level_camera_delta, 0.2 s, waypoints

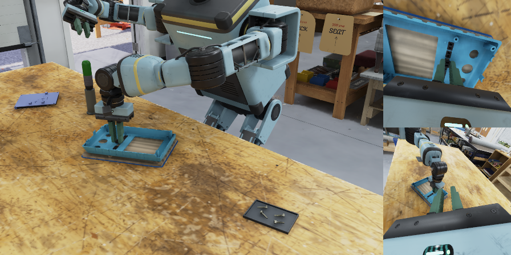R -369 261 1288, 32 34 -88, -76 -47 -45, 18. L -245 558 1077, 0 100 0, -97 0 25, 12. Base. Camera 597, 0 44 90, 100 1 0

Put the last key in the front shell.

R500500500501500500500 L501507500500500500488 B500499500
